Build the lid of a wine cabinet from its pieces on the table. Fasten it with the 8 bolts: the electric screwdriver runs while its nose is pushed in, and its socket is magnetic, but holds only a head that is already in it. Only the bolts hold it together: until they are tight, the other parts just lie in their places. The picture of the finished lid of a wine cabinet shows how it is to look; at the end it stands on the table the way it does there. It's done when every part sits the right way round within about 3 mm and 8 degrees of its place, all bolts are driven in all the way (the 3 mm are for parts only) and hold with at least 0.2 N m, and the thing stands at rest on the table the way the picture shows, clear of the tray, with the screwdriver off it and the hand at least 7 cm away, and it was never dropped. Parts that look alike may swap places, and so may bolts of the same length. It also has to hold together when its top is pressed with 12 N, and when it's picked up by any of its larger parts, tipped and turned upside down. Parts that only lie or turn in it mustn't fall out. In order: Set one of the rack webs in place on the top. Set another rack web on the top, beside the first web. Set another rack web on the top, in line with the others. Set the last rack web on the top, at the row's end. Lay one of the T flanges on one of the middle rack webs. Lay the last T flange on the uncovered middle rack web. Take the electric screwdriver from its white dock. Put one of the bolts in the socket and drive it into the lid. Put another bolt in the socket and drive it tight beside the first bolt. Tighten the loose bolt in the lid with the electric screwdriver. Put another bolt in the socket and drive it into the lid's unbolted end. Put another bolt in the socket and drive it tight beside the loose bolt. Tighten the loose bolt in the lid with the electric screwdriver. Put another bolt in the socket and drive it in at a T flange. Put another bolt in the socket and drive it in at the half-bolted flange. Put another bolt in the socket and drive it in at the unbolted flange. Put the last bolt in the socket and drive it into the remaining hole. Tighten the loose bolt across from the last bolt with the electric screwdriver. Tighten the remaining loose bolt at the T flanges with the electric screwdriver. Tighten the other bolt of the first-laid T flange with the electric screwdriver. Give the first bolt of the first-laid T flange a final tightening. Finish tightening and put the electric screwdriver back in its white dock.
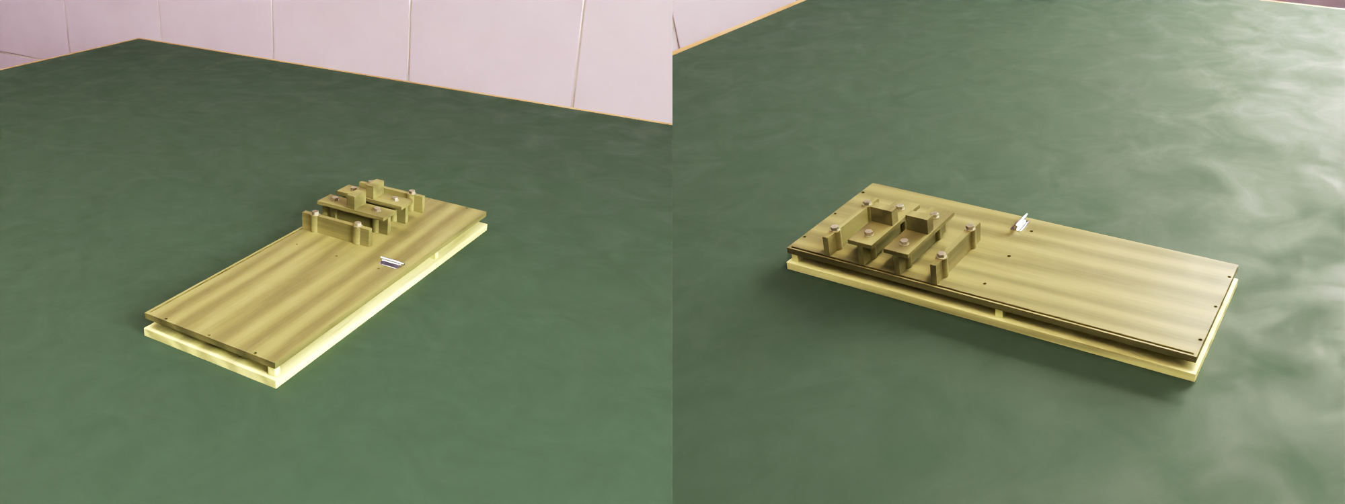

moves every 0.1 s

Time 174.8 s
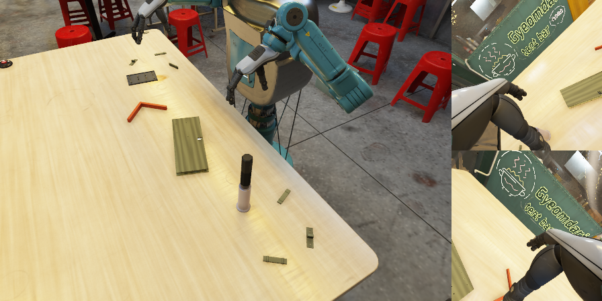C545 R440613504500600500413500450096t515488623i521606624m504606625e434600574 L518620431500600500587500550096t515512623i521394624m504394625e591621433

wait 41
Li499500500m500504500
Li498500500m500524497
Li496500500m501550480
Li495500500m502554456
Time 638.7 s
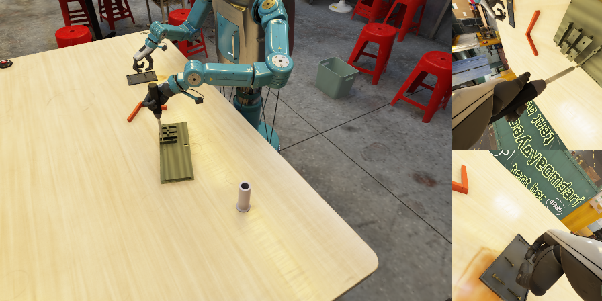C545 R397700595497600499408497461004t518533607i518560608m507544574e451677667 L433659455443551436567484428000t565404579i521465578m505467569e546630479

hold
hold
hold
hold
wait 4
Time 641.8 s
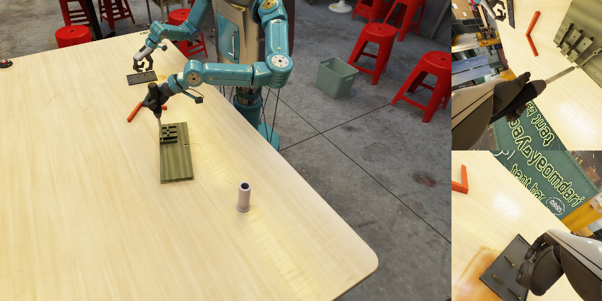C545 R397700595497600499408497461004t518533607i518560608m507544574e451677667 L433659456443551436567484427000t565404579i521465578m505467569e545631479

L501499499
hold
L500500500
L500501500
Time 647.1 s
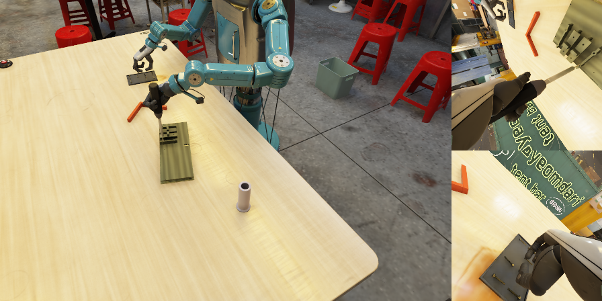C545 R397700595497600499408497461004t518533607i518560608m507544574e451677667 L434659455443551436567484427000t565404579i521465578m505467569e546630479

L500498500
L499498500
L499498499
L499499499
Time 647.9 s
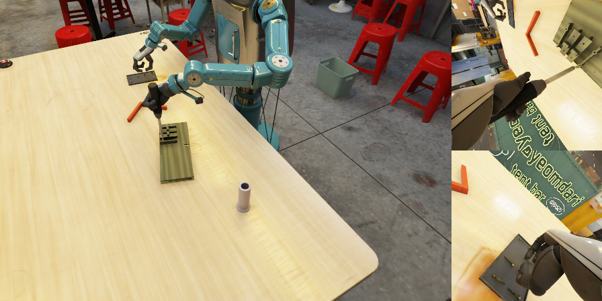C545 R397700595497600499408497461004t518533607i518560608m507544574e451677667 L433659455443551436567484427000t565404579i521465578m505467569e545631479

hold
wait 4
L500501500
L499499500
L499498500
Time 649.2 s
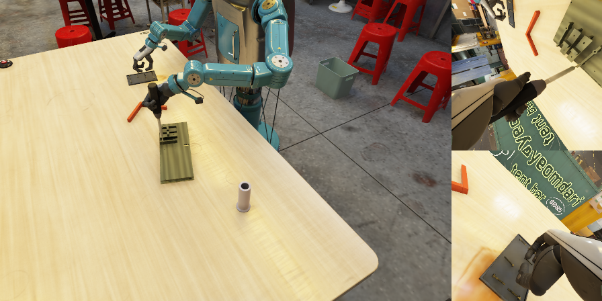C545 R397700595497600499408497461004t518533607i518560608m507544574e451677667 L433659455443551436567484427000t565404579i521465578m505467569e545631479

hold
hold
hold
hold
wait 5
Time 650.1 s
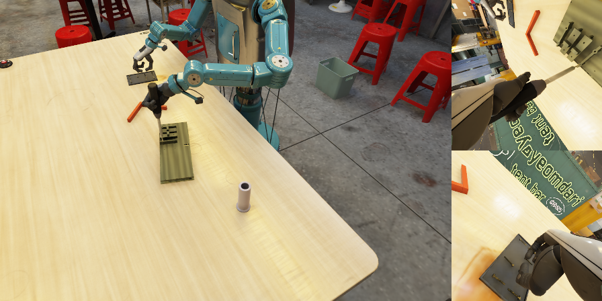C545 R397700595497600499408497461004t518533607i518560608m507544574e451677667 L433659455443551436567484428000t565404579i521465578m505467569e545631479

hold
hold
hold
hold
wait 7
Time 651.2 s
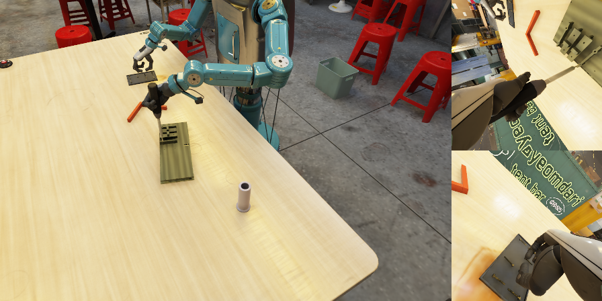C545 R397700595497600499408497461004t518533607i518560608m507544574e451677667 L433659455443551436567484428000t565404579i521465578m505467569e545631479

hold
hold
hold
hold
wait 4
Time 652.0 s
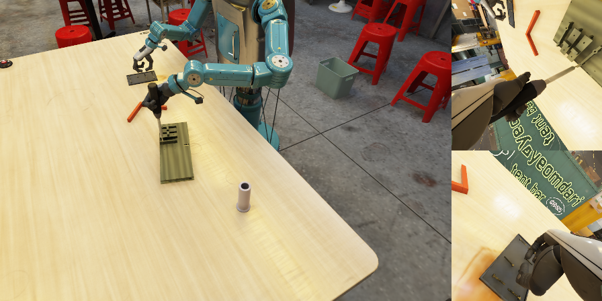C545 R397700595497600499408497461004t518533607i518560608m507544574e451677667 L433659455443551436567484428000t565404579i521465578m505467569e545631479

hold
hold
hold
hold
hold
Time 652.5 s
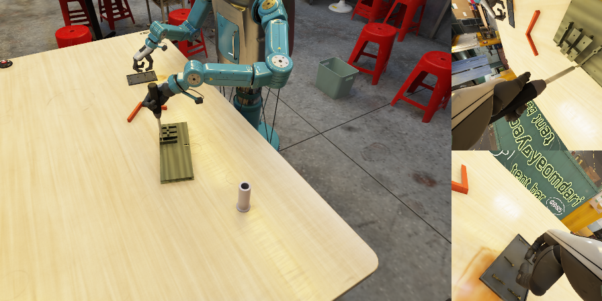C545 R397700595497600499408497461004t518533607i518560608m507544574e451677667 L433659455443551436567484428000t565404579i521465578m505467569e545631479

hold
hold
hold
hold
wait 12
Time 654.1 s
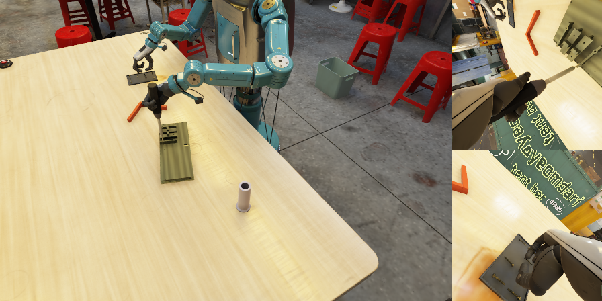C545 R397700595497600499408497461004t518533607i518560608m507544574e451677667 L433659455443551436567484428000t565404579i521465578m505467569e545631479

hold
hold
hold
hold
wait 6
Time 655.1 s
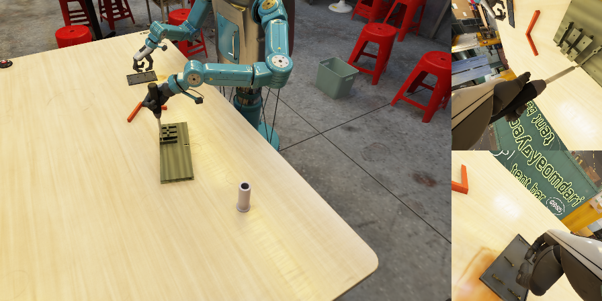C545 R397700595497600499408497461004t518533607i518560608m507544574e451677667 L433659455443551436567484428000t565404579i521465578m505467569e545631479

hold
hold
hold
hold
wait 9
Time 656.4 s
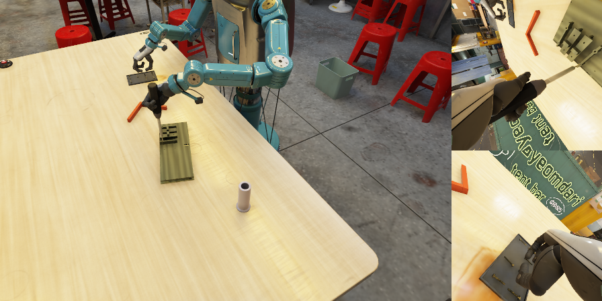C545 R397700595497600499408497461004t518533607i518560608m507544574e451677667 L433659455443551436567484428000t565404579i521465578m505467569e545631479

hold
hold
hold
hold
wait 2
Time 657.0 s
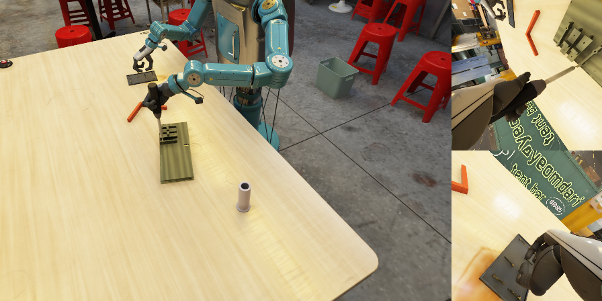C545 R397700595497600499408497461004t518533607i518560608m507544574e451677667 L433659455443551436567484428000t565404579i521465578m505467569e545631479

hold
hold
hold
hold
hold
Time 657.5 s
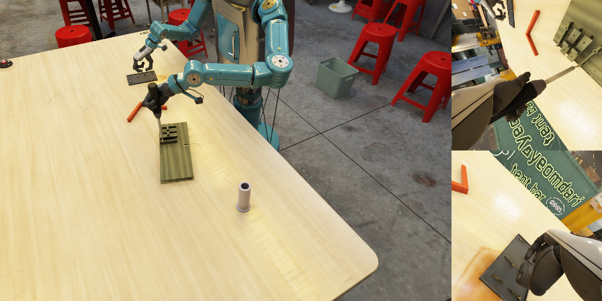C545 R397700595497600499408497461004t518533607i518560608m507544574e451677667 L433659455443551436567484428000t565404579i521465578m505467569e545631479

hold
hold
hold
hold
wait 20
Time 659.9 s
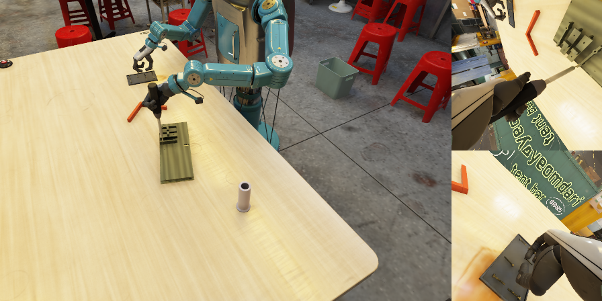C545 R397700595497600499408497461004t518533607i518560608m507544574e451677667 L433659455443551436567484428000t565404579i521465578m505467569e545631479

hold
hold
hold
hold
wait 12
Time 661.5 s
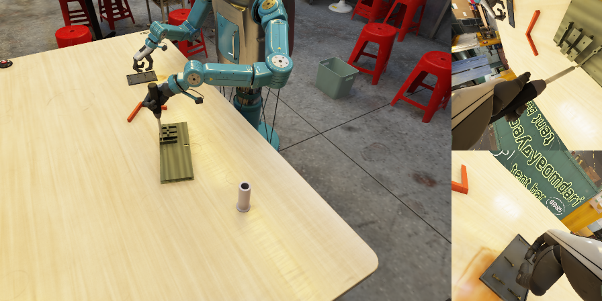C545 R397700595497600499408497461004t518533607i518560608m507544574e451677667 L433659455443551436567484428000t565404579i521465578m505467569e545631479

hold
hold
hold
hold
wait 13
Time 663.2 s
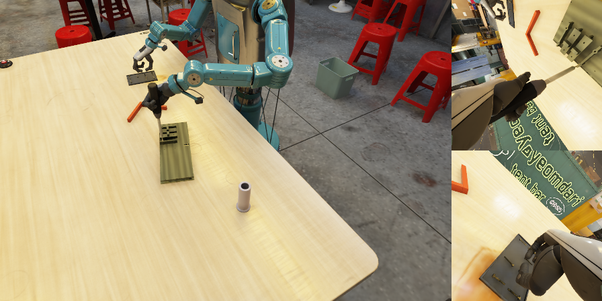C545 R397700595497600499408497461004t518533607i518560608m507544574e451677667 L433659455443551436567484428000t565404579i521465578m505467569e545631479

hold
hold
hold
hold
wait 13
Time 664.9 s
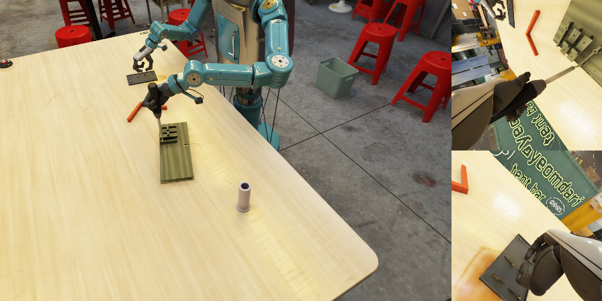C545 R397700595497600499408497461004t518533607i518560608m507544574e451677667 L433659455443551436567484428000t565404579i521465578m505467569e545631479

hold
hold
hold
hold
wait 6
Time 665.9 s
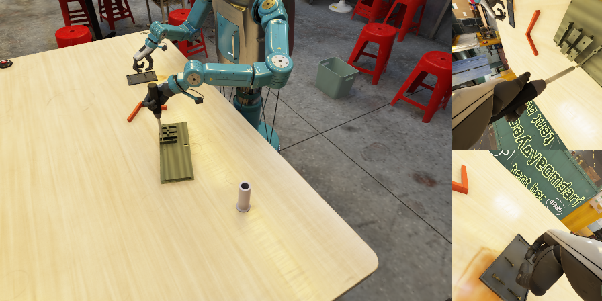C545 R397700595497600499408497461004t518533607i518560608m507544574e451677667 L433659455443551436567484428000t565404579i521465578m505467569e545631479

hold
hold
hold
hold
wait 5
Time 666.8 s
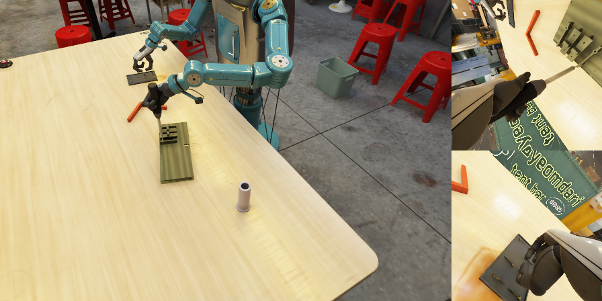C545 R397700595497600499408497461004t518533607i518560608m507544574e451677667 L433659455443551436567484428000t565404579i521465578m505467569e545631479

hold
hold
hold
hold
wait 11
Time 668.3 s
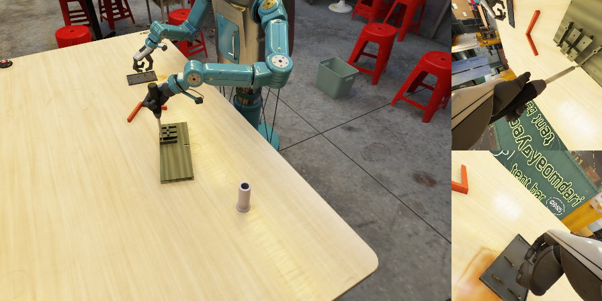C545 R397700595497600499408497461004t518533607i518560608m507544574e451677667 L433659455443551436567484428000t565404579i521465578m505467569e545631479

hold
hold
hold
hold
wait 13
